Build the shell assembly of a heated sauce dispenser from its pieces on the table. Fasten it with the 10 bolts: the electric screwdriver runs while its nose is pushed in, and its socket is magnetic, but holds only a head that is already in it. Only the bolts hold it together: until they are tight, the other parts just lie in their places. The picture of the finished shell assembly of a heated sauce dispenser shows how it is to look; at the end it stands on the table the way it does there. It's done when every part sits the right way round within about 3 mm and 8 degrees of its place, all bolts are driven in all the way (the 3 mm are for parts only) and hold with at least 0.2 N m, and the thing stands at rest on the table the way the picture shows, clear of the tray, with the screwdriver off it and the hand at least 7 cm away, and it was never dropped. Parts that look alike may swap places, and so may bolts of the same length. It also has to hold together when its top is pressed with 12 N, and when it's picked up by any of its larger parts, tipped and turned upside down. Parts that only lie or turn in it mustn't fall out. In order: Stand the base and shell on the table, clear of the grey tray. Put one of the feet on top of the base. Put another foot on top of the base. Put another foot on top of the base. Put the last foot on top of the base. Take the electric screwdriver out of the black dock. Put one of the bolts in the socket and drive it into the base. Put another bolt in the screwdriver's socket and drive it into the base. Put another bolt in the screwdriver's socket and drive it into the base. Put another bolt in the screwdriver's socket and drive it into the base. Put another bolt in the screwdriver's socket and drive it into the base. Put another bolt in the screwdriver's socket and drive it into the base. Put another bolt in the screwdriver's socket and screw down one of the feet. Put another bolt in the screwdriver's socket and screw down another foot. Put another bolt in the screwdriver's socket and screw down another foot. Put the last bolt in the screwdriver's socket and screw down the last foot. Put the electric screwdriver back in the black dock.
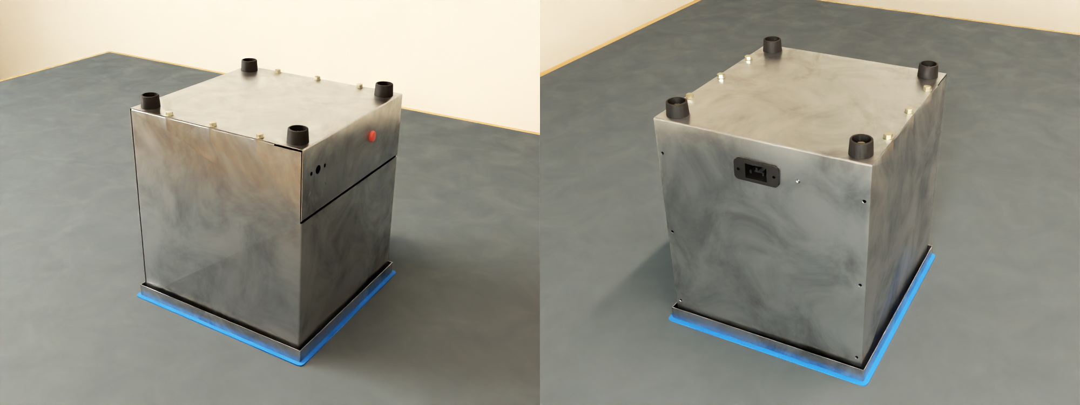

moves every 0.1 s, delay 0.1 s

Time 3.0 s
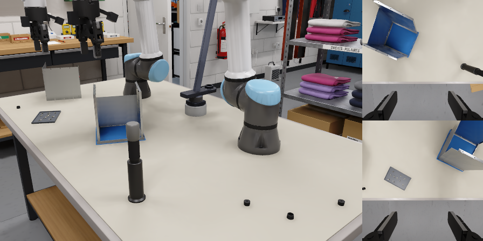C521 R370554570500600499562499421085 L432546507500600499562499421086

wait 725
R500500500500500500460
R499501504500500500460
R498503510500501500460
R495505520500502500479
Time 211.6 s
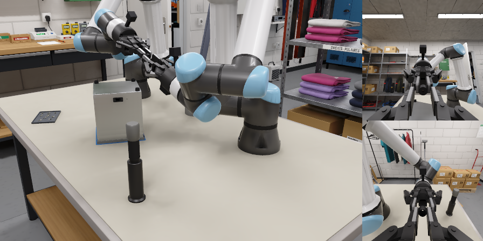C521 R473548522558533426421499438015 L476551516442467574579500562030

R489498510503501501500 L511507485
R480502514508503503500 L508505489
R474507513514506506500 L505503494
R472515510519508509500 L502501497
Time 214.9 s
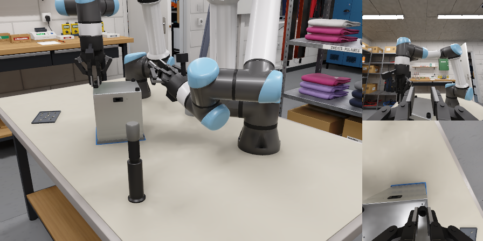C521 R426575536500600499401500486015 L481554510442467574579500562030

R500509499
R501509500
R501508500
R500507500
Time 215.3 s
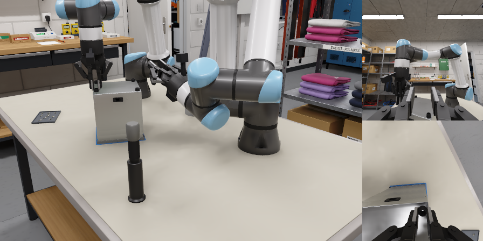C521 R426579536500600499401500486015 L481554510442467574579500562030

hold
R500501500500500500514
R500501500500500500513
hold
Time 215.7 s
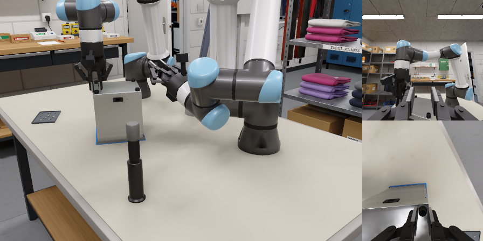C521 R426580536500600499401500486029 L481554510442467574579500562030

hold
R500499500
hold
hold
hold
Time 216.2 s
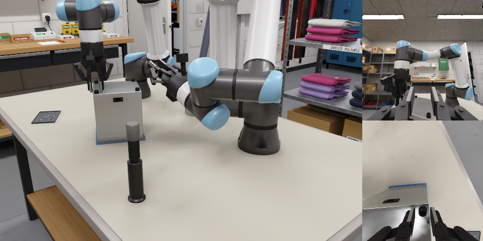C521 R426580536500600499401500486028 L481554510442467574579500562030

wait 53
R500498500 L500500499500500500525
R500493500 L500501497498501499500
R498487502500499500481 L499502492494501497500
R491480507500497500500 L498504486489502494500
R482478515501495500500 L496506481485502492500
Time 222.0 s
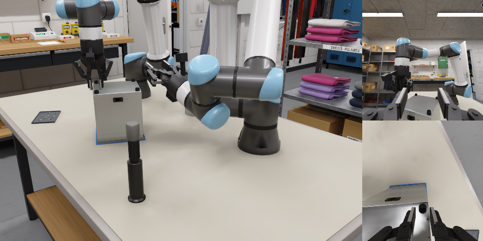C521 R426577536500600499401500485014 L481555508442471576579501561055

R472486525501492500500 L495507476481502490500
R464495532501490500500 L494508472478503488500
R461500535502489500500 L494509471477503487500
R460500535502488501500 L495508471477502488500
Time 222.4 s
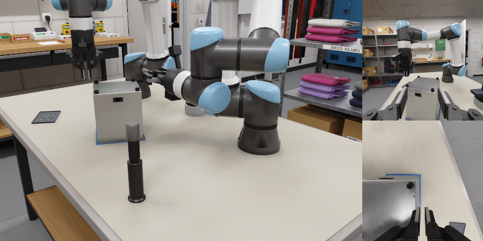C521 R415571546500600499403500474008 L479558498444501583583505556055

R460500534502489501500 L494508470476502488500
R460500534502489500500 L494508470476503488500
R460501534502488500500 L494508470476503487500
R461504533502488501500 L495509470476502487500
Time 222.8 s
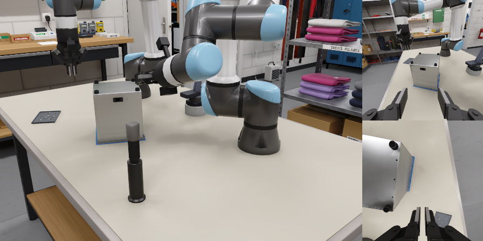C521 R397571561499600501409500458008 L477562485451538578586509550055

R462509533502488501500 L495509470476502488500
R463517532502488501500 L495508470476503488500
R465525530501487501500 L495508469476503488500
R469532527502487501500 L495508469476503488500
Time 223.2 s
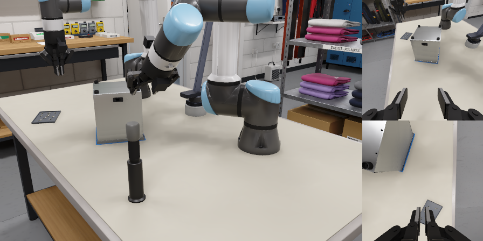C521 R380575576498600503419500442008 L475565471465571561590508543055

R474538523502488501500 L495508469476502487500
R477542520501488501500 L495507468476502487500
R479544517501488501500 L495508468476503488500
R480546516501488501500 L495507470477503488500
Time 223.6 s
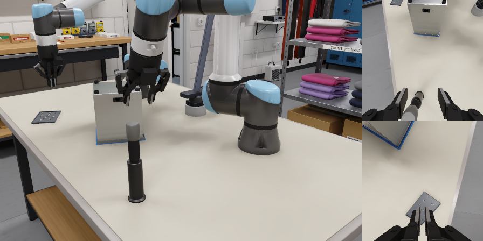C521 R368591586497600504431501427008 L472568457482592534593505537055

R481546516501489501500 L496506474479503489500
R482545516501489501500 L497505478482502491500
R484541514501490502500 L498504485488502494500
R486534512501492502500 L499503492493501496500
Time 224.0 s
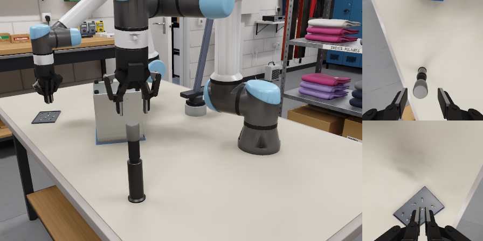C521 R359611594496600506445503417008 L471570445497600506595501532055

R490524508501494501500
R494514504
R497506501500499501500 L500501500
hold
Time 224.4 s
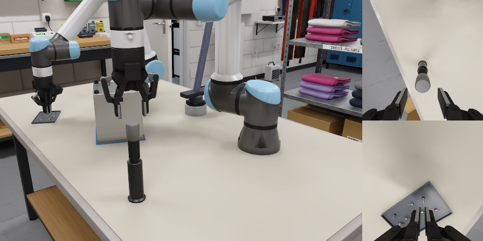C521 R355622598495600507453503412008 L470571443501600500595499531055

hold
hold
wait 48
R500501500
R501505500 L500504500
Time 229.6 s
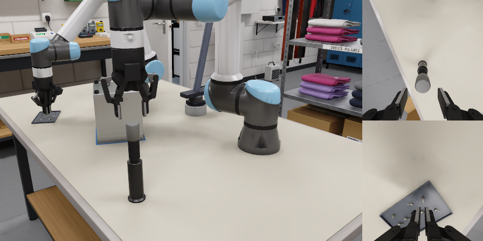C521 R355622597494600506453503412008 L470571443501600500595499531055

R501510500500499500500 L500508501
R501511499 L500516500
R500510499 L500521500
R500506500 L500522500
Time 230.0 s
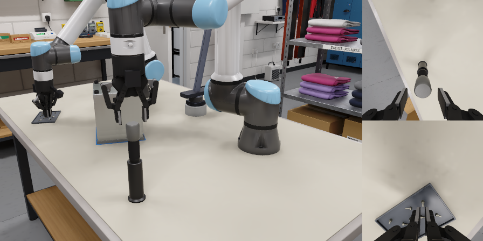C521 R355626597494600506454503411008 L470576443501600500595499531055

R500503500 L499518500
R500502500 L499513500
R500502500 L500509500
R500502500 L500504500
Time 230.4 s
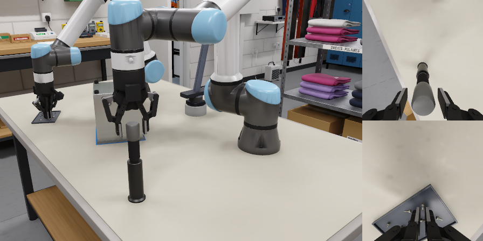C521 R355628597494600506454503411008 L470583443501600500595499531055

R500502500 L500502500499500500460
R500502500 L500500500499500500460
R500502500 L500500500500500500460
R500502500 L500500500500500500490
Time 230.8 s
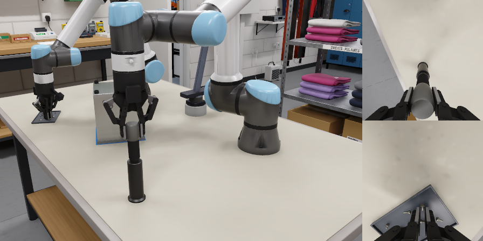C521 R355628597494600506454503411008 L470584443501600499595500531034

L500500500500500500490
R500502500500500500503 L500500500500500500490
R500502500500500500503
R500502500500500500497
hold
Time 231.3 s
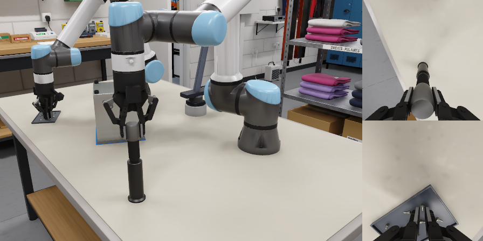C521 R355628597494600506454502411010 L470584443501600499595500531034

hold
hold
R500502500500500500495
hold
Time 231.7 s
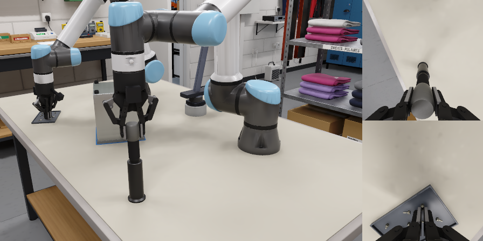C521 R355628597494600506454502411003 L470584443501600499595500531034

hold
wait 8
R500499500 L500497500
R500493501 L500492500
R503483501499501498500 L500482500
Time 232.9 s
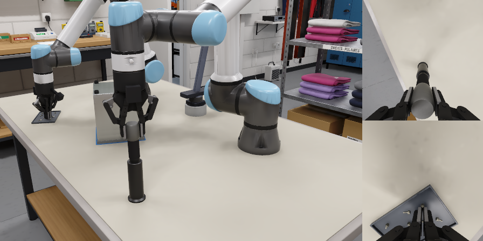C521 R355628597494600506454502411002 L470583443501600499595499531034

R509472501497503493500 L500470499
R519468502493507487500 L500461499
R530471505489510480500 L500459500
R537474506487512475500 L500459500
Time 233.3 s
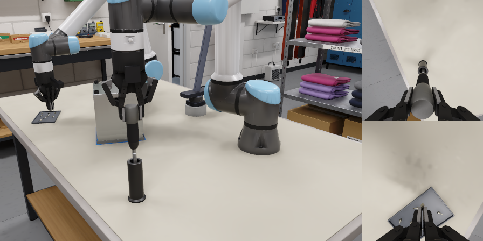C521 R361616598507600498448502415002 L470570443501600499595500531034

R539475506486513473500 L500458500
R538474506486513473500 L498458505
R538473506485513472500 L494459515500499500500
R539474506485512472500 L489465527500498500500
